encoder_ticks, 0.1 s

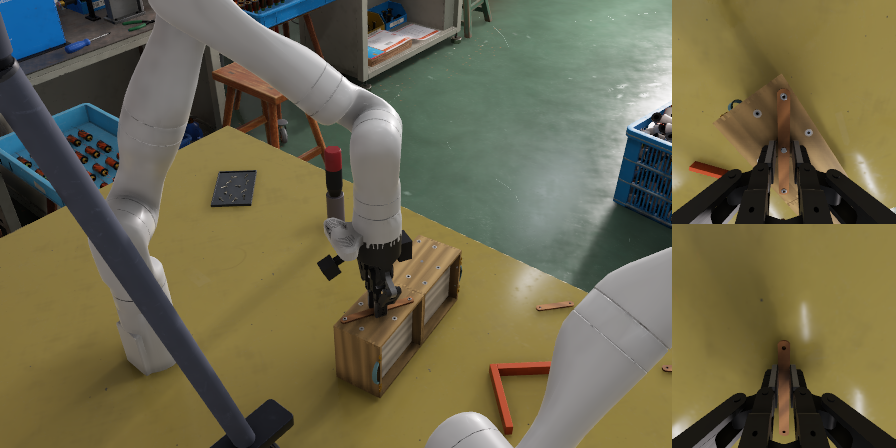R joints -20 49 15 87 -16 46 33, 532 -583 29, 0 0 -100, 14 99 0, 12. L joints 51 24 -1 108 1 48 -28, 306 11 150, 0 0 -100, 44 90 1, 18. Camera -348 -544 945, 57 56 -60, 68 -73 -4
1822,2609,2215,3042,1868,2566,2420,12,2634,2322,2034,3281,2063,2592,1734,18

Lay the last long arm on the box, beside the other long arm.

1821,2589,2214,3040,1866,2591,2415,8,2635,2319,2033,3279,2062,2596,1733,27
